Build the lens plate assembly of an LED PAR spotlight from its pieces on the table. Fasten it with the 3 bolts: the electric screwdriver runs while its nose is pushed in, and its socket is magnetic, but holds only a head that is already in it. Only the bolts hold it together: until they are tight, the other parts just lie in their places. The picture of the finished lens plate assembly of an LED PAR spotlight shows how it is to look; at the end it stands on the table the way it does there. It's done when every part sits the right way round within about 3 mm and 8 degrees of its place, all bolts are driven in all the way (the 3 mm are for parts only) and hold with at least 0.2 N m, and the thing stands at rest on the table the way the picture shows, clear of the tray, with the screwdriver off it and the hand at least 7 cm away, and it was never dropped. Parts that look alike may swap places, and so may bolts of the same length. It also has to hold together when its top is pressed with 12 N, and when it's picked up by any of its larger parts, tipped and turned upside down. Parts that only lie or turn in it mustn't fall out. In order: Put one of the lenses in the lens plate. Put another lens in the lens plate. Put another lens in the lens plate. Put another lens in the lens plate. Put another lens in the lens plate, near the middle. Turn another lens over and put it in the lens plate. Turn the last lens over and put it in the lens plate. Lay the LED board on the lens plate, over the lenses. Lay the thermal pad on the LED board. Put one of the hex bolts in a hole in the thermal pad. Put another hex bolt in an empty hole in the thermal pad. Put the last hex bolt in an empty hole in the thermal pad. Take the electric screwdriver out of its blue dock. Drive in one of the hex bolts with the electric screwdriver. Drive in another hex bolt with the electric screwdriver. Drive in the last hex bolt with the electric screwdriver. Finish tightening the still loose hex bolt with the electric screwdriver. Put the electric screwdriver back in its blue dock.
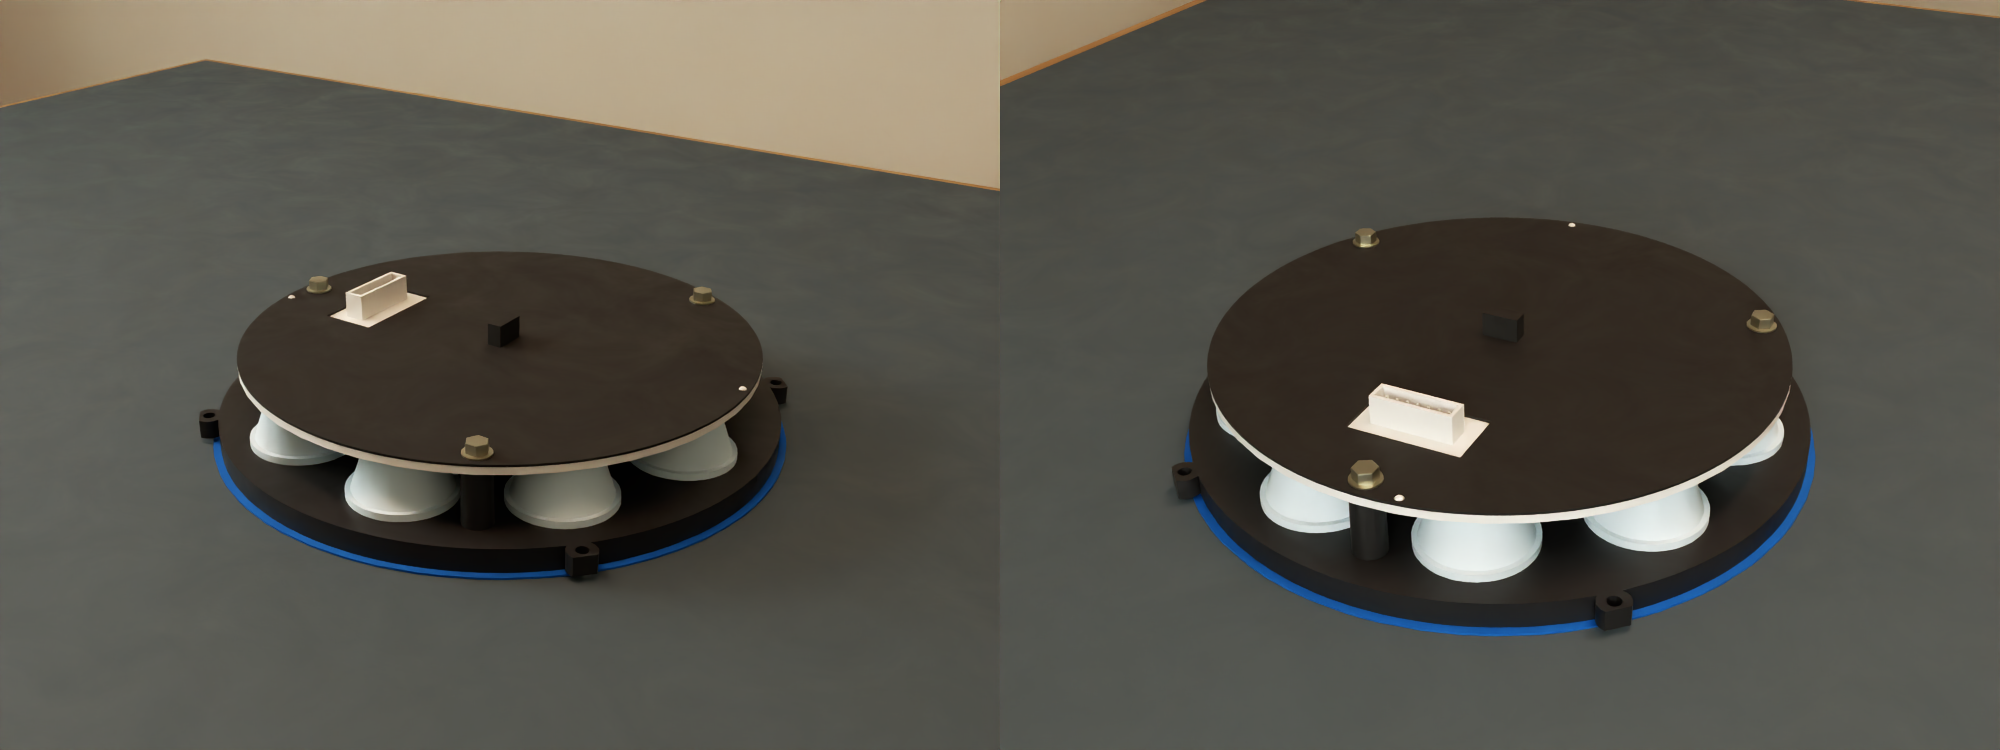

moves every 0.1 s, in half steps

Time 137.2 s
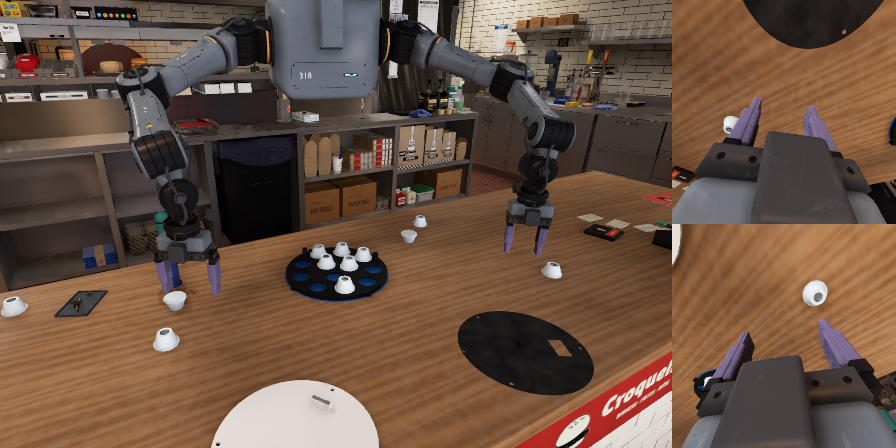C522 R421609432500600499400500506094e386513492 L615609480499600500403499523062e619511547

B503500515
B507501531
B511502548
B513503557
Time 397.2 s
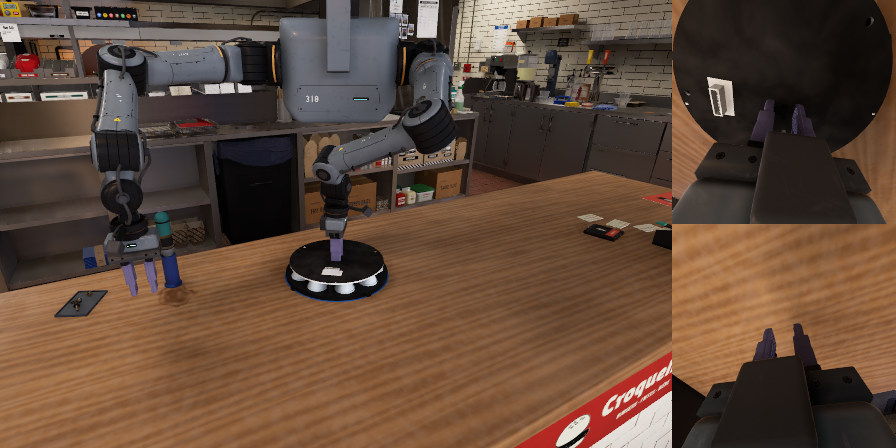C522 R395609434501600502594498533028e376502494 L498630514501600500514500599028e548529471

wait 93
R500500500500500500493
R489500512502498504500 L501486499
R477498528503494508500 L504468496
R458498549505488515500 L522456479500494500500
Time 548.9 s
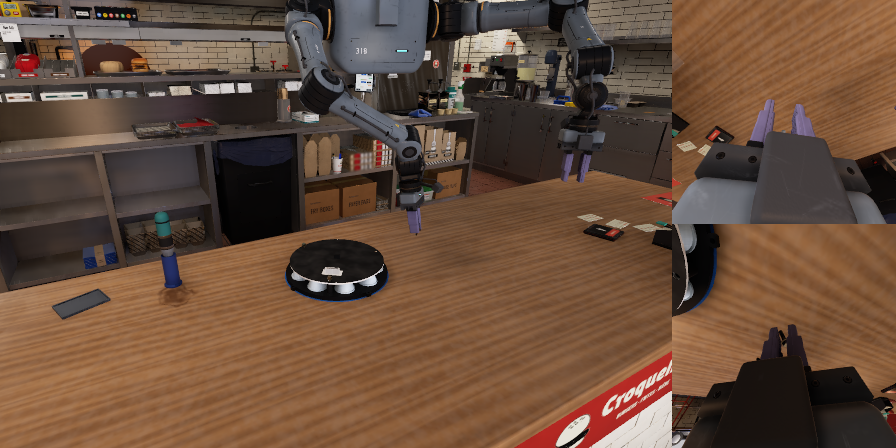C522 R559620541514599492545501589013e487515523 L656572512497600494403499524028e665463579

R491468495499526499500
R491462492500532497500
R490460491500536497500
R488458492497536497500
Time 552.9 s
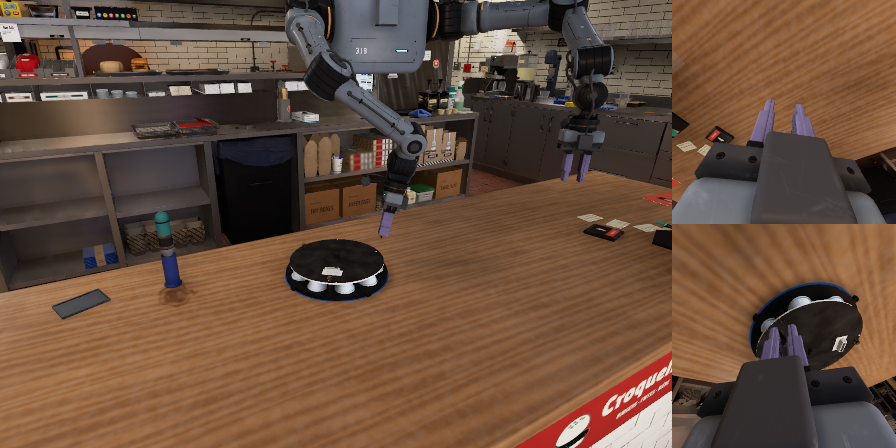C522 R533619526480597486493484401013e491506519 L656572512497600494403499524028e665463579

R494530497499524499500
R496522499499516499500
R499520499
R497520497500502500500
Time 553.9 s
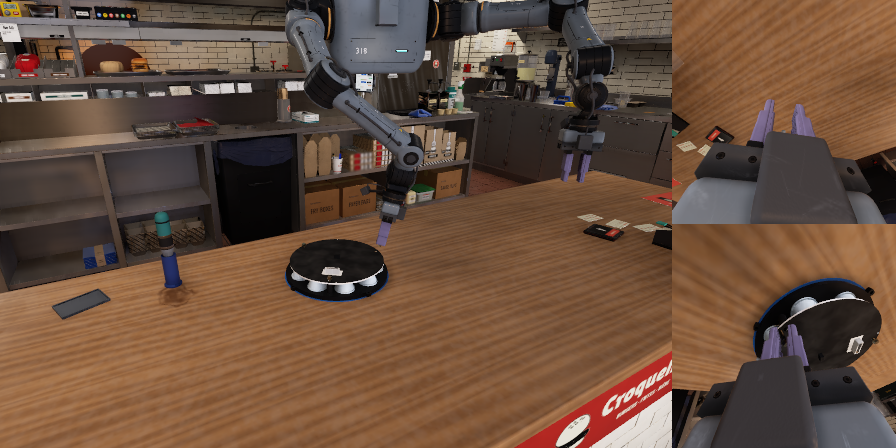C522 R531625526479597487483484403013e491511521 L656572512497600494403499524028e665463579

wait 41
R497502497
R493504493
R490506493
R491506495
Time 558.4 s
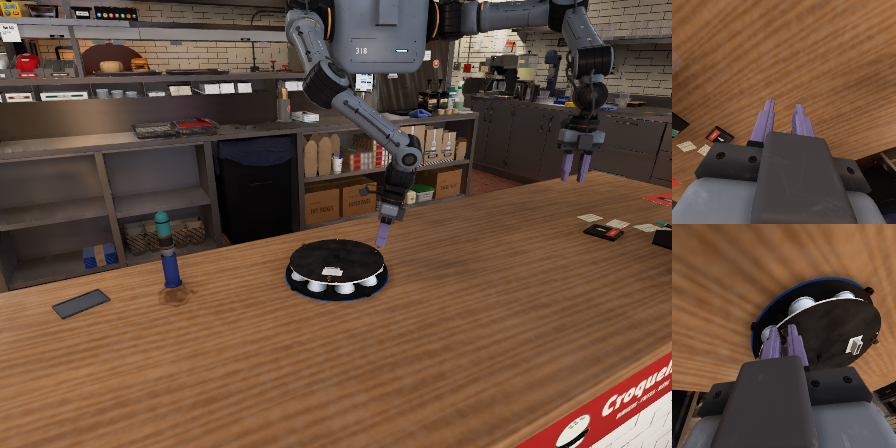C522 R530625525479597487483484403013e490511521 L656572512497600494403499524028e665463579

R493506496
R494506497
R497504497499502501500
hold
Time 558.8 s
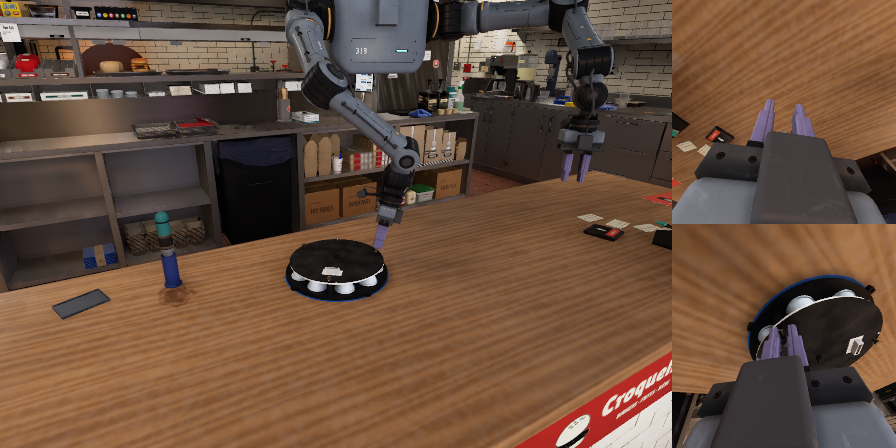C522 R529627524479597487483484403013e490511521 L656572512497600494403499524028e665463579

R501502501500500500500
hold
R500502500
R500502500
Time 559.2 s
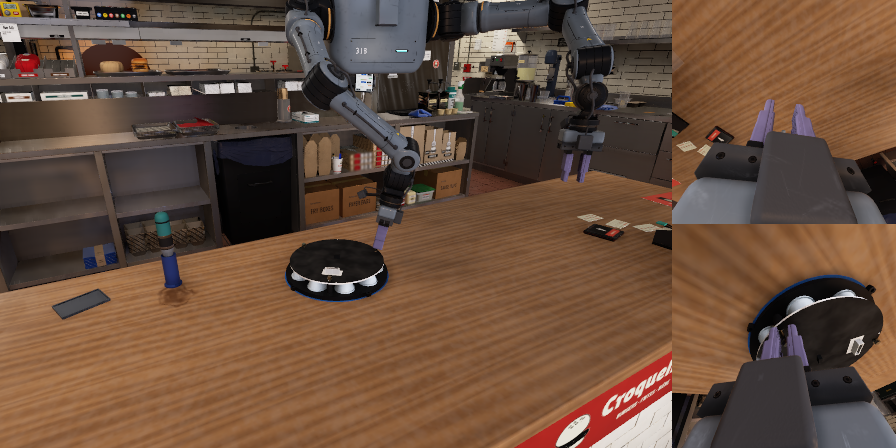C522 R529627524478597487482483403013e490512522 L656572512497600494403499524028e665463579

hold
hold
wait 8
R499502499
hold
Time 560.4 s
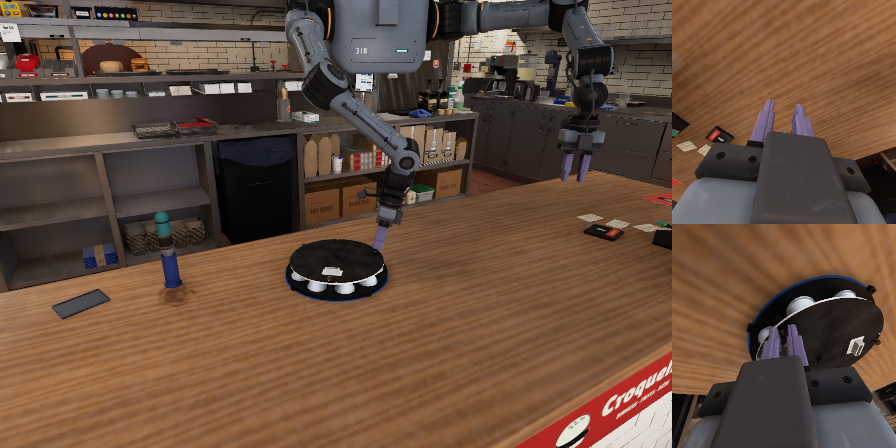C522 R529628524478597487482483403013e490512522 L656572512497600494403499524028e665463579

R500502500
R500502500
R500504500
hold
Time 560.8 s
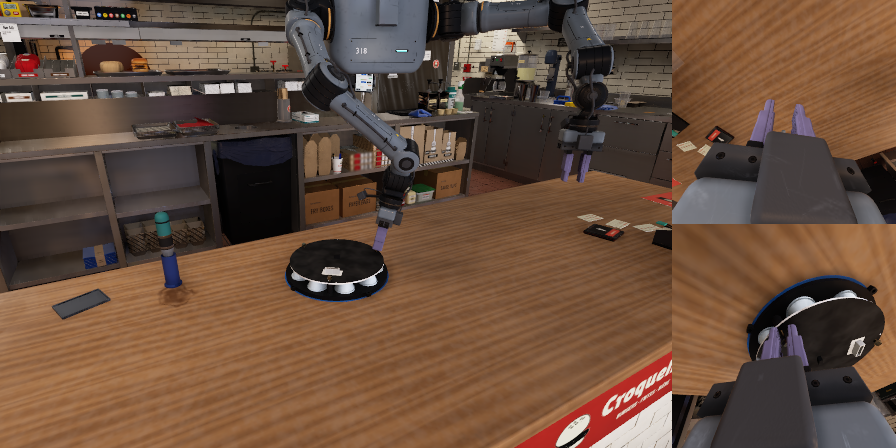C522 R529628524478597487482483403013e490512522 L656572512497600494403499524028e665463579

hold
R499502499
hold
hold
R499502499
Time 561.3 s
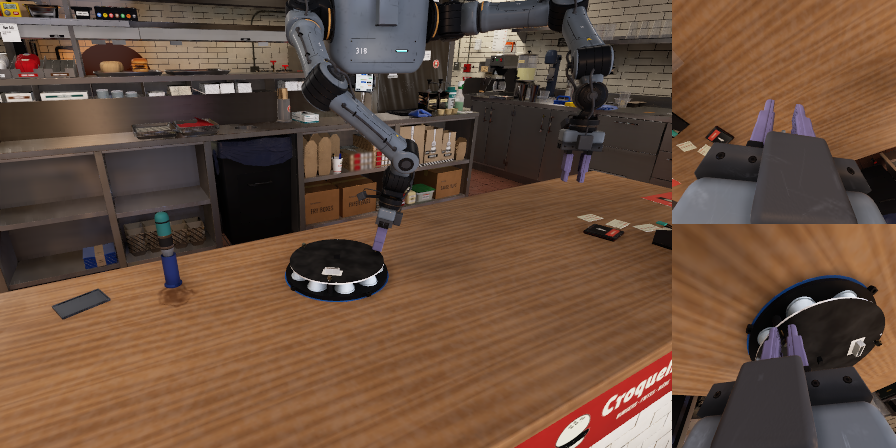C522 R529628524478597487482483403013e490512522 L656572512497600494403499524028e665463579

hold
hold
hold
hold
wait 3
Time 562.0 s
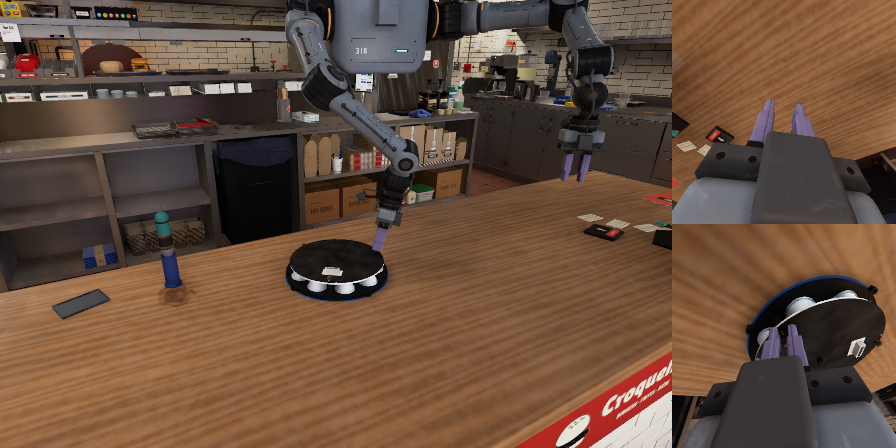C522 R528629523478597487482483403013e490512522 L656572512497600494403499524028e665463579

hold
hold
hold
R499500499499500501500
R500500500496500504500
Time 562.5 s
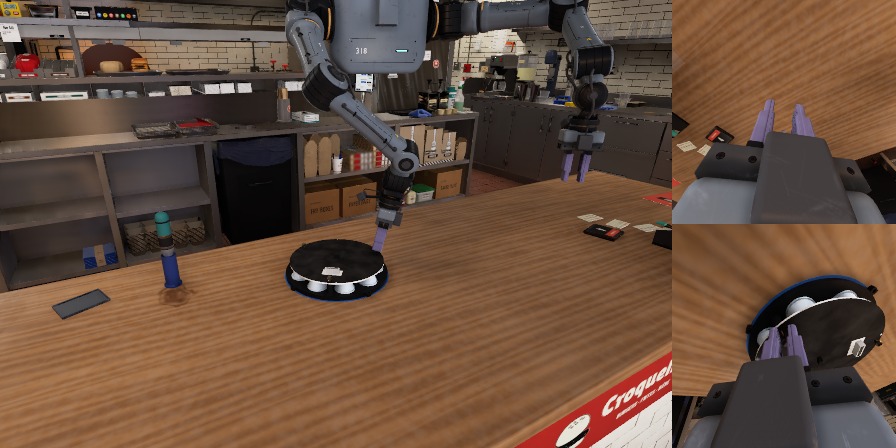C522 R528629523478597487482483403013e490512522 L656572512497600494403499524028e665463579

R500500500496500507500
R500500500496500507500
R500502500496500507500
R501502501497500506500
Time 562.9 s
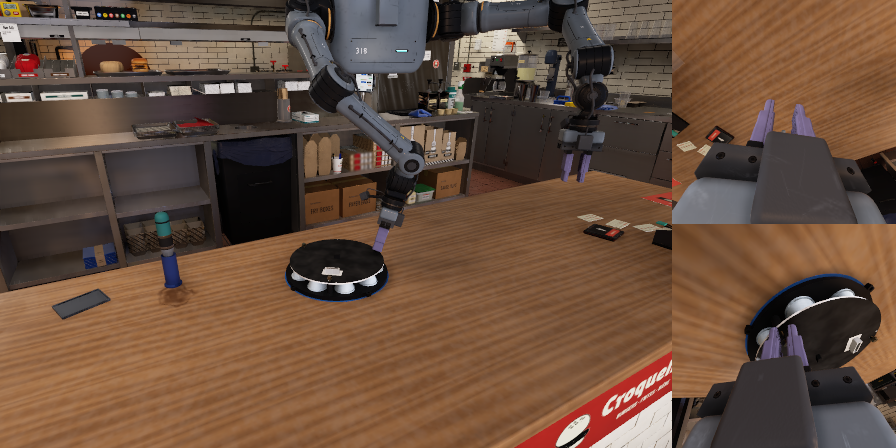C522 R529629524473595484484479404013e494514524 L656572512497600494403499524028e665463579

R501500501497500506500
R501500501496500507500
R500500500496500507500
hold
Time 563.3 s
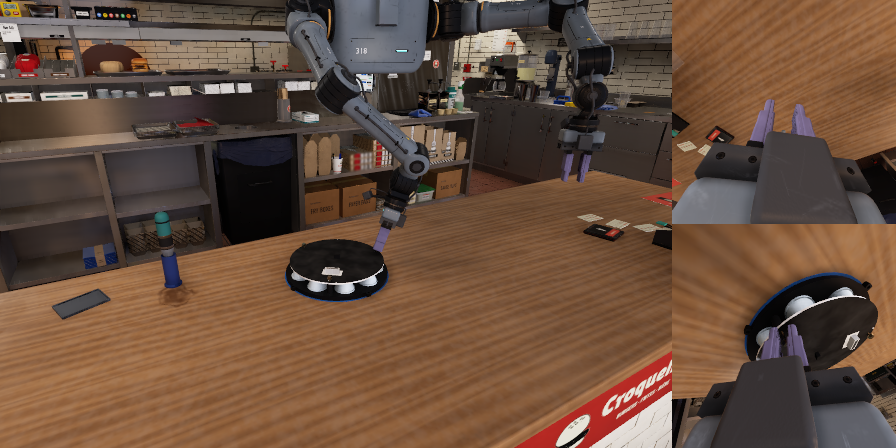C522 R529629524469593482484476404013e498515526 L656572512498600494403499524028e665463579

R499500499499500504500
R500502500499500504500
R501502501497500503500
R500502500497500503500
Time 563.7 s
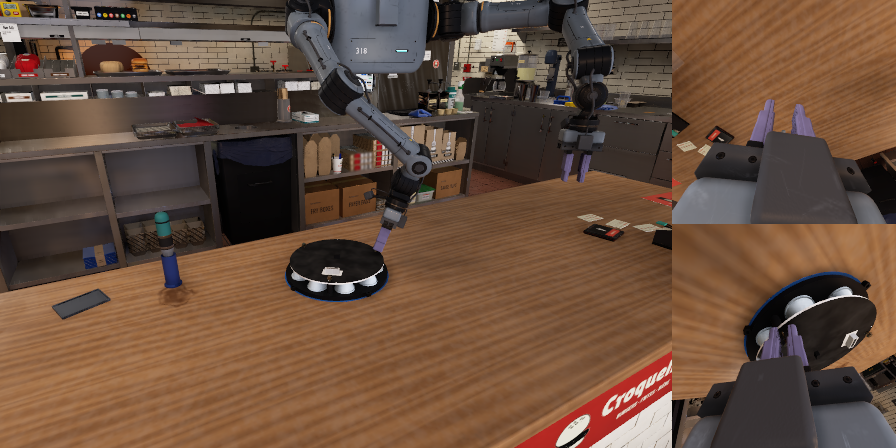C522 R529629524466592480485474405013e500515528 L656572512497600494403499524028e665463579

R500502500497500503500
R503500500497500503500
hold
hold
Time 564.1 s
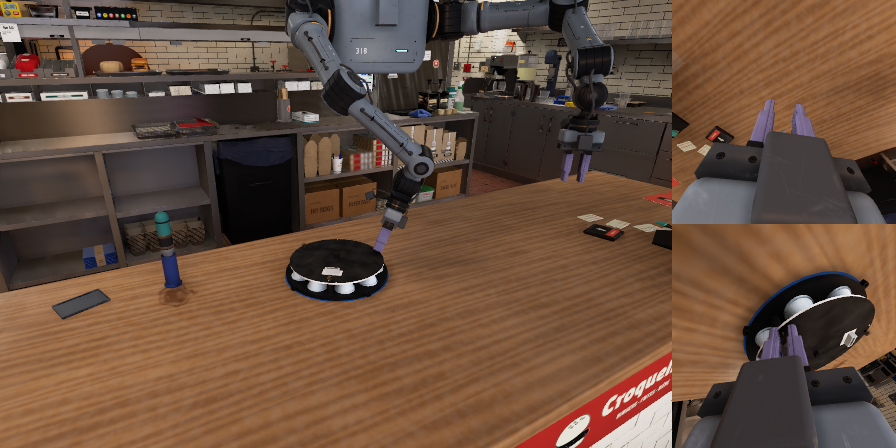C522 R529629524464591479486473405013e502516529 L656572512497600494403499524028e665463579

hold
hold
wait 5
R500500500500500500514
R500500500500500500509
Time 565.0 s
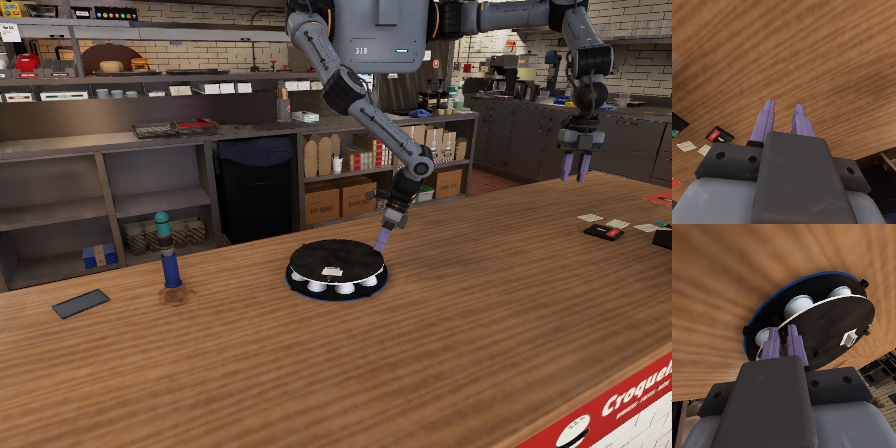C522 R529629524464591479486473405013e502516529 L656572512497600494403499524028e665463579

hold
hold
hold
hold
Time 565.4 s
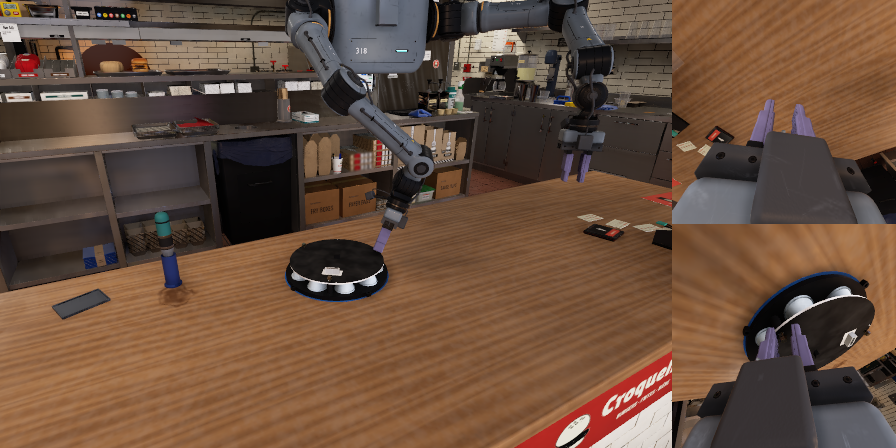C522 R529629524464591479486473405022e502516529 L656572512497600494403499524028e665463579

hold
hold
hold
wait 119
R504494501
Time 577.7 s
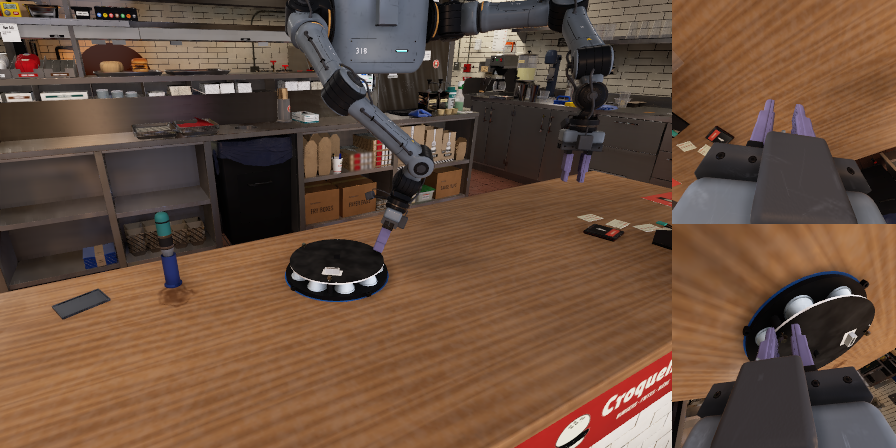C522 R529629524464591479486473405022e502516529 L656572512497600494403499524028e665463579

R507486504
R507474504
R501464501
R500450497
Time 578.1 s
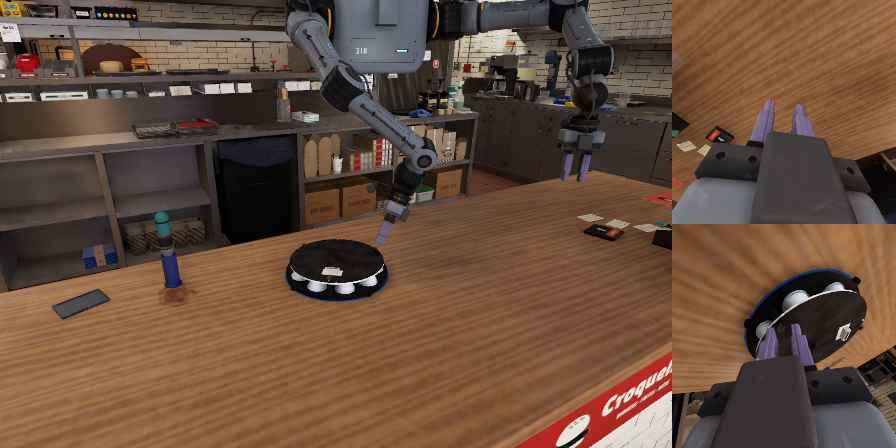C522 R530623524464591479486472405022e501514527 L656572512497600494403499524028e665463579

R500438497e499456469
R499446499e507450471
R499464501
R499482501501500501500e505480494
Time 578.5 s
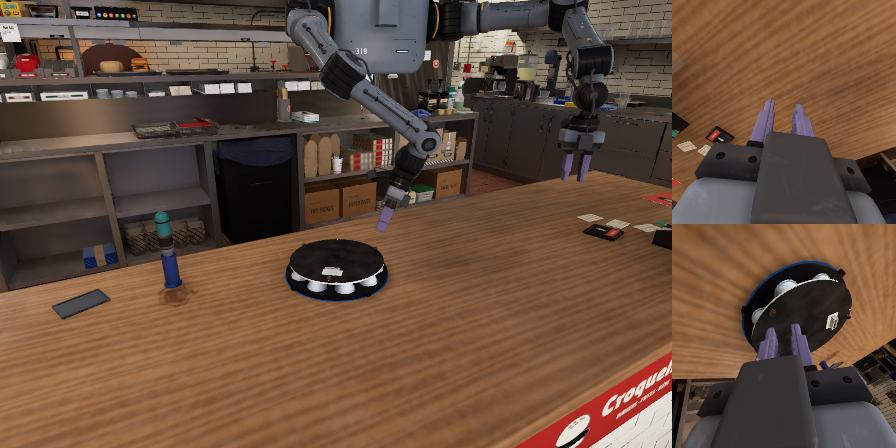C522 R530613524464591479486473405022e501505522 L656571512497600494403499524028e665464579

hold
R500498500
hold
R500500500
B500500499
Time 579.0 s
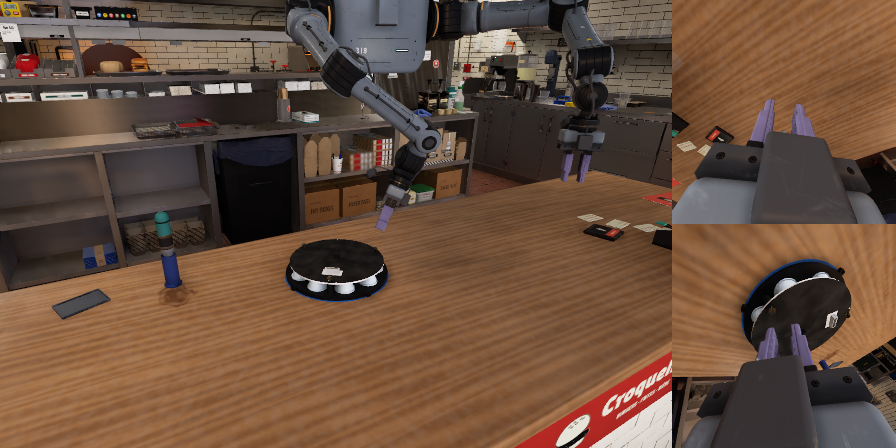C522 R530612524464591479486473405022e502504521 L656572512497600494403499524028e665463579

B502496491
B504489475
B507481458
B509476445
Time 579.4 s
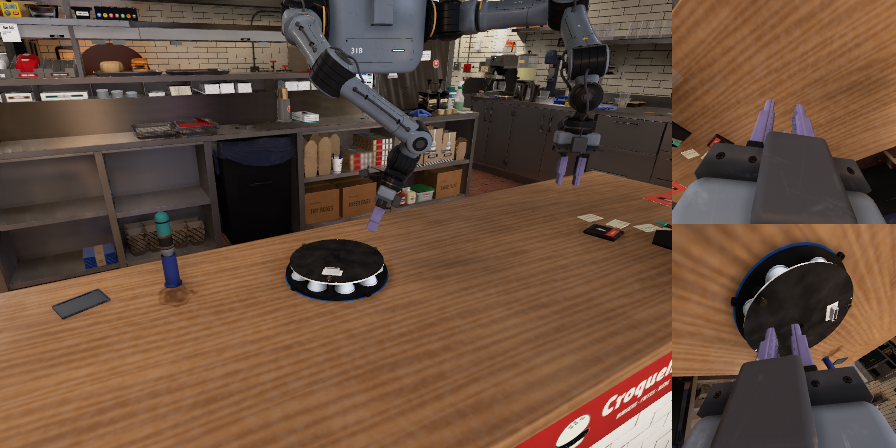C522 R520612522463591482479473406022e491504521 L645571501497600494405499531028e659463567

B510474441
B509475444
B507480454
B504487470
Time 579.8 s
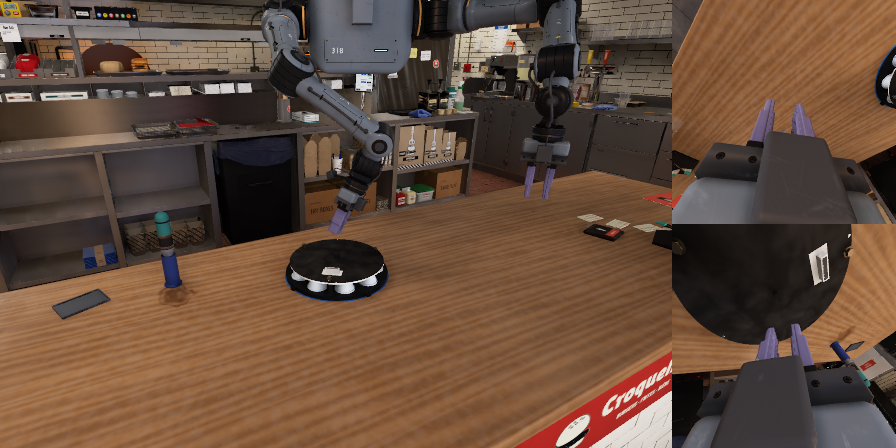C522 R494612518460591488464473411022e466504523 L613572477496600494411499546028e639463540

hold
hold
hold
hold
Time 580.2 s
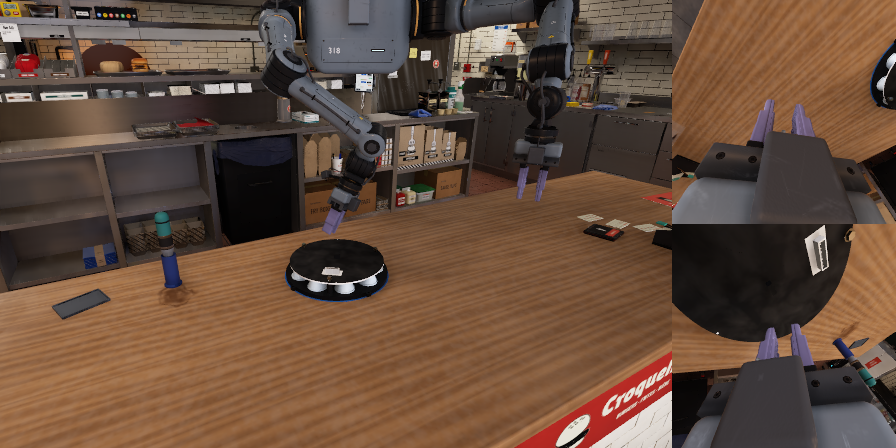C522 R492612519460591489462473411022e464504523 L611572476496600495412499548028e637463538

hold
hold
hold
hold
hold
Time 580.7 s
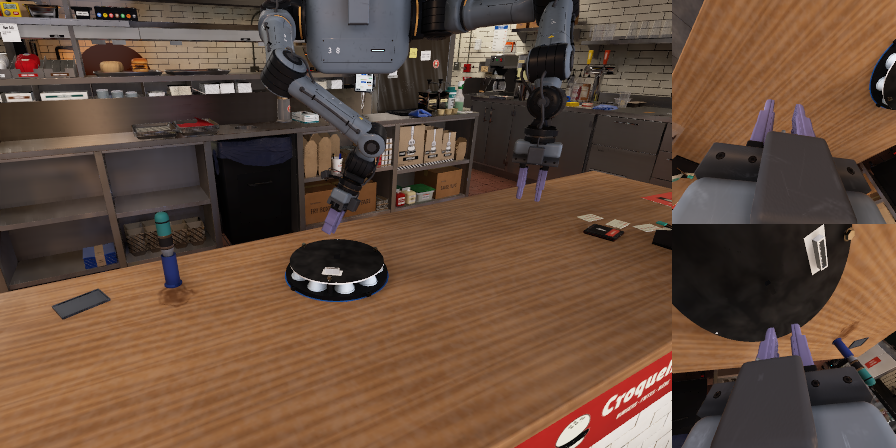C522 R492612519460591489462473412022e464504523 L610572475496600494412499548028e637463538

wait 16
R497500500500500500540
R481494497501498499500e484484491
R461488492503494497500e465464479
R434480486504488493500
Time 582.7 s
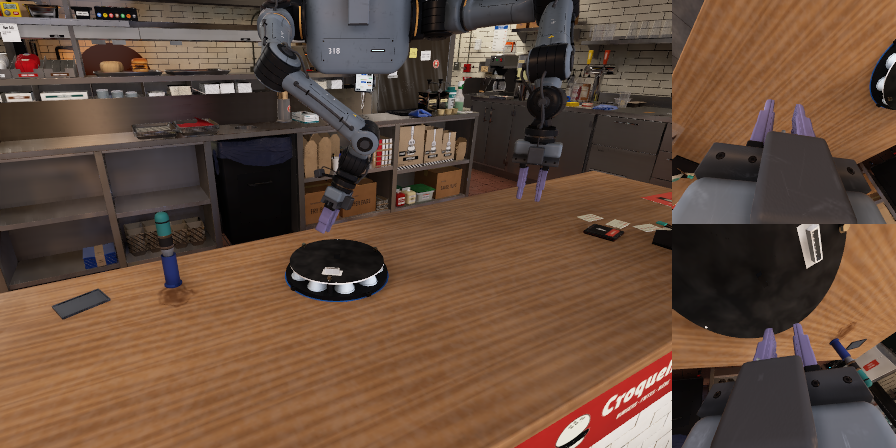C522 R486611518462592489465475410034e460500521 L610572475496600494412499548028e637463538

R413476486505486491500
R402472483507486490500
R404470483507484490500
R404468483507484490500
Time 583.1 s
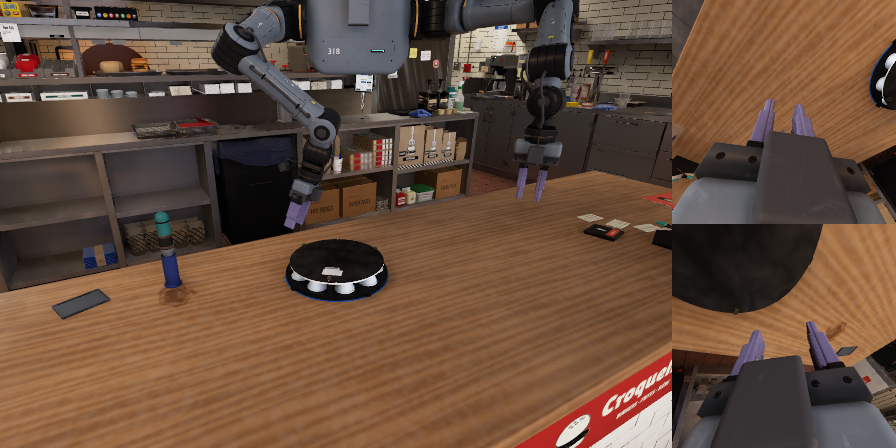C522 R465604514470595489474481405062e435490519 L610571475496600494412499548028e637464538

R404466483507484490500e375458530
R406466482505484491500e371472550
R407466480505484491500
R407470477507484490500e394472563
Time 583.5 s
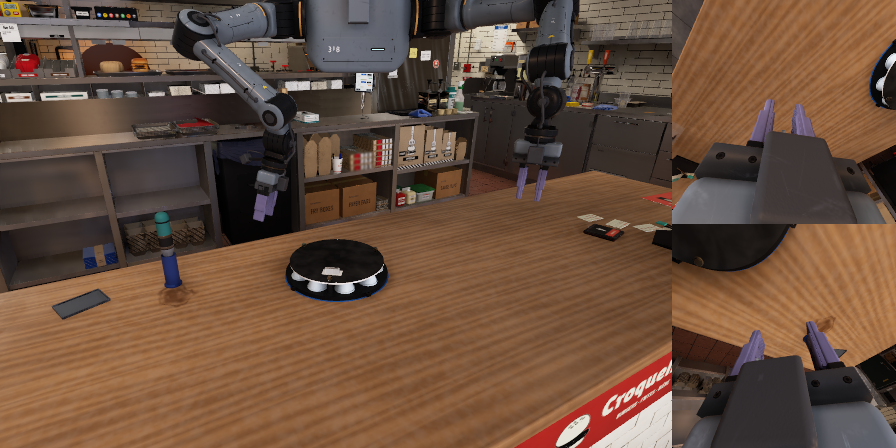C522 R444596510478597490485487402062e408482528 L610572475496600495412499548028e636463538

R407472475507484490500e401480570
R403470479505486491500
R401468481505484491500
R402470483507484490500
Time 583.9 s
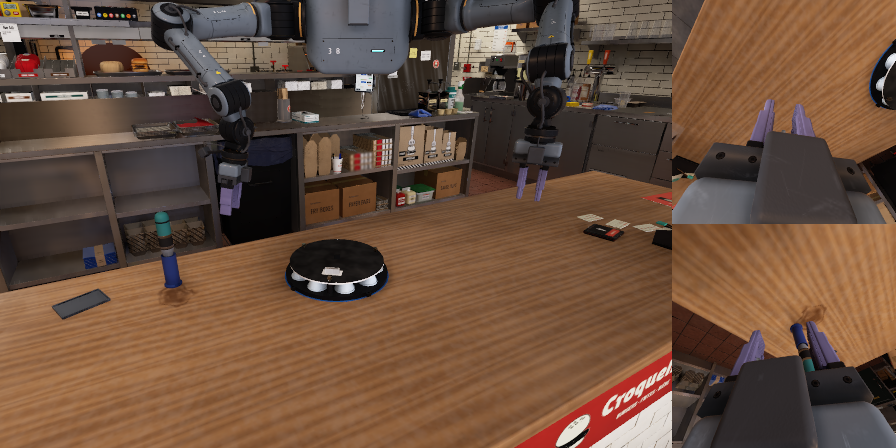C522 R423590505486599493496492400062e389476544 L610571475496600494412499548028e637463538

R403472485507484490500
R404470483505484491500
R403468482505484491500
R403466482505484491500
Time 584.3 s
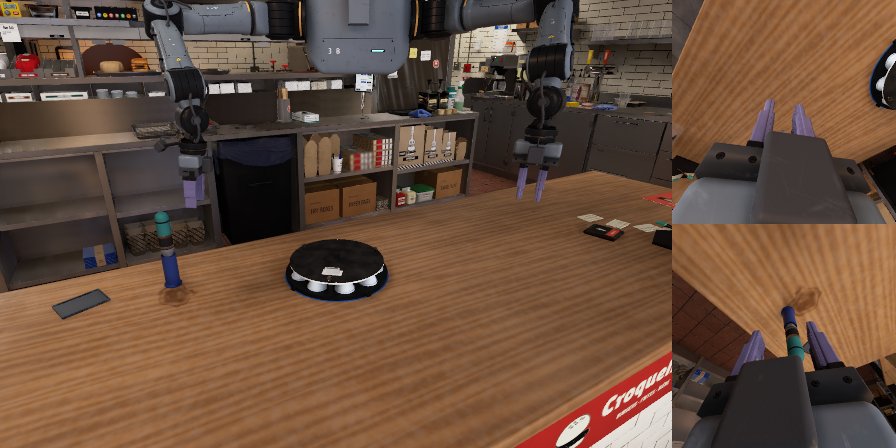C522 R401583502494600496507497400062e379471556 L610572475496600494412499548028e637463538

R404466483505484491500
R411480484505486491500
R424498485505486491500
R451514491
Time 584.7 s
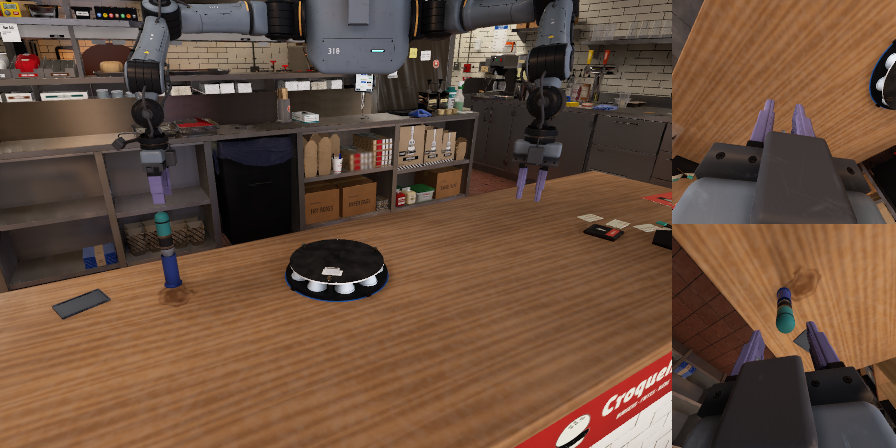C522 R383580499501600500518500402062e377470560 L610572475496600494412499548028e637463538

R477524495
R493520499
hold
R501500499500500500500
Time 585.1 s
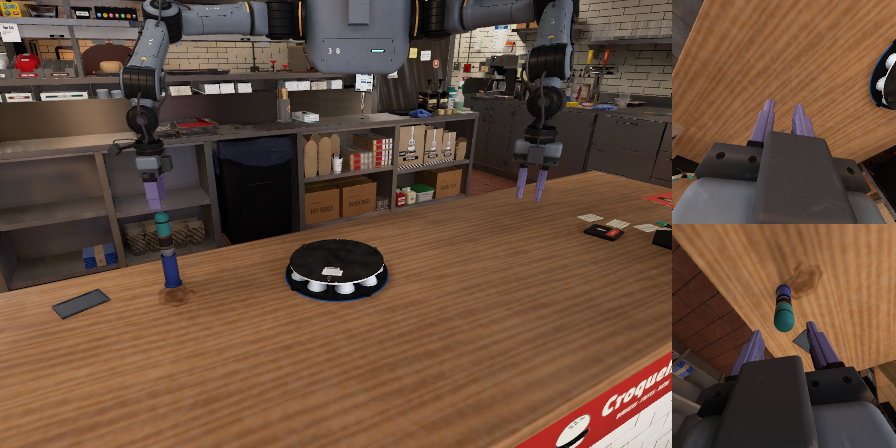C522 R382583498501600500518500402062e378472559 L610572475496600494412499548028e637463538

hold
R500500500
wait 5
R500504500
R500520500
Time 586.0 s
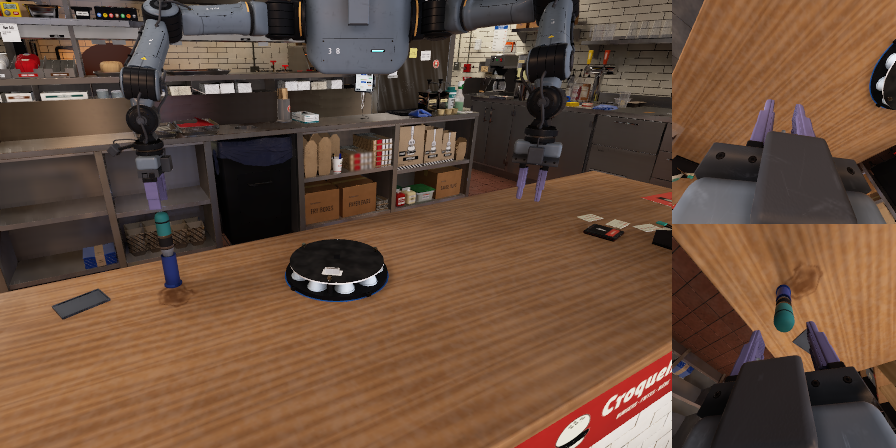C522 R382583498501600500518500402062e378472559 L610572475496600494412499548028e637463538

R499542501
R499564501
R500576500
R500568500
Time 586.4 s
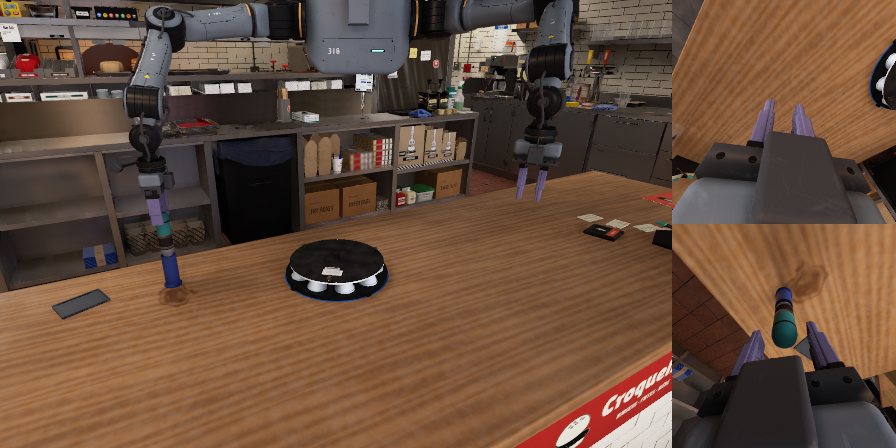C522 R382596498501600501518501402062e381478554 L610572475496600494412499548028e637463538

R500552500
R500534500
R501520499
R501516499
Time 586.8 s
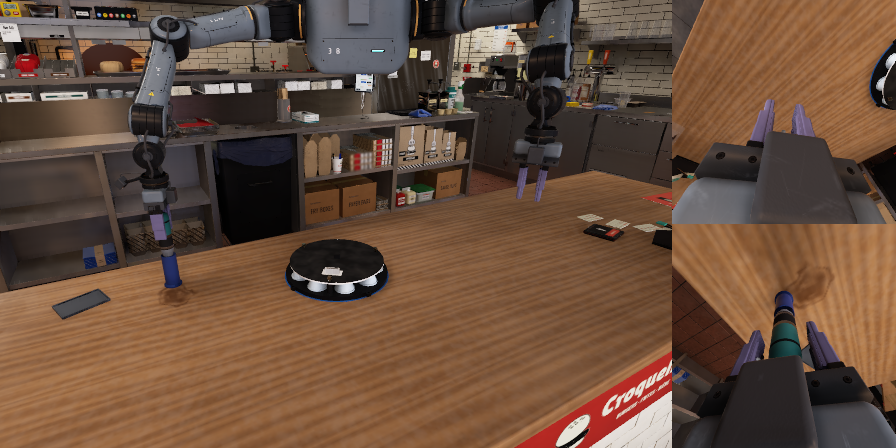C522 R382604498501600501518500402062e384483552 L610572475496600494412499548028e637463538

R501514499
R500508500
R500502500
hold
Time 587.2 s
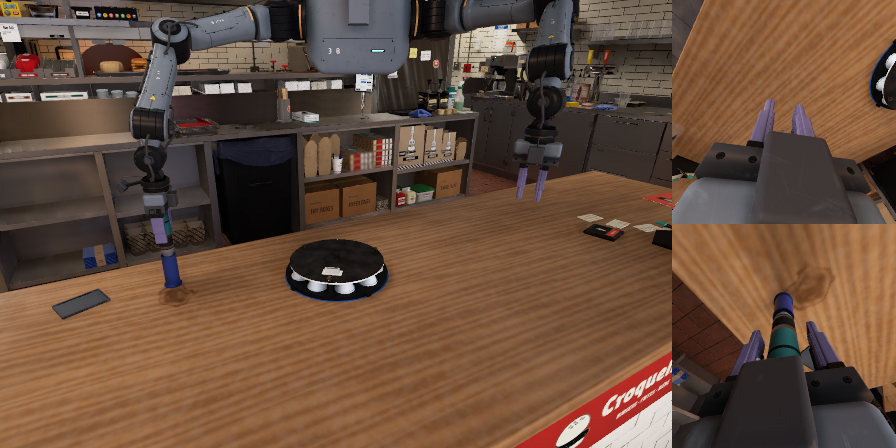C522 R382606498501600500518500402062e384484551 L610572475496600494412499548028e637463538

R500500500500500500460
R500500500500500500460
R500500500500500500460
hold
hold
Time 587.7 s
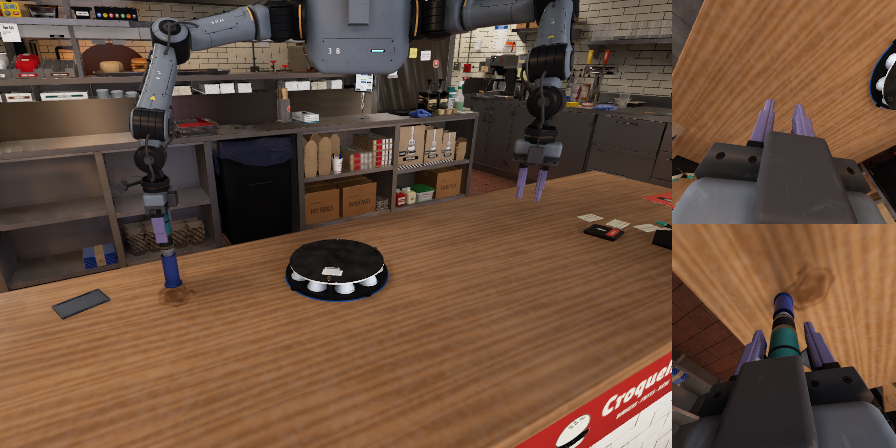C522 R382606498501600500518500402048e384484551 L610572475496600494412499548028e637463538

R500500500500500500460
R500500500500500500460
hold
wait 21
R500498500 L499500501500500500472
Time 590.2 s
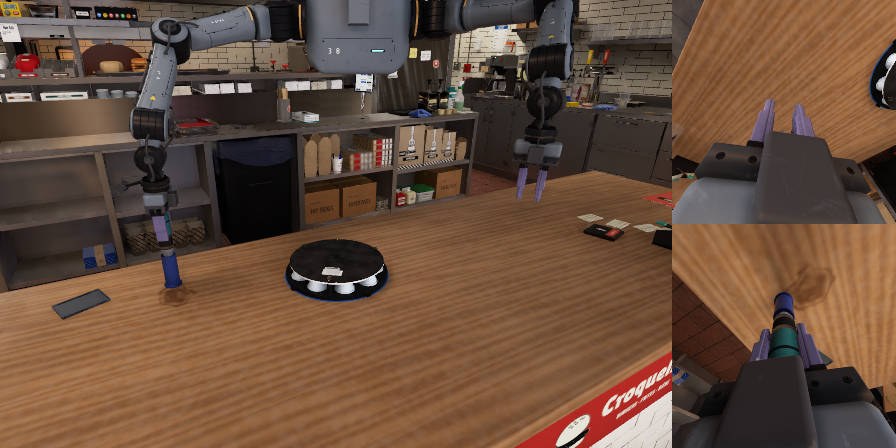C522 R382606498501600501518500402035e384484551 L610572475496600494412499548028e637463538

R500484500 L483508506500504500500
R499466501 L465516514500510500500e497518497
R494446500 L439528525501518499500
R494436500 L420538535501522499500
